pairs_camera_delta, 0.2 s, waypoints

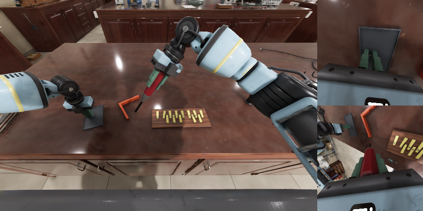R -21 -84 440, -55 69 48, 75 14 65, 33. L -380 54 595, 0 64 76, 99 -11 9, 11. Base. Head 0 50. Camera 506, 0 -64 -77

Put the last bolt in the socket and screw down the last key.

R: position x=+0 y=-1 z=-1 rotation rx=+0.0 ry=-0.1 rz=+0.1 grip=-33 | L: position x=+0 y=-4 z=-9 rotation rx=+0.0 ry=+0.1 rz=+0.1
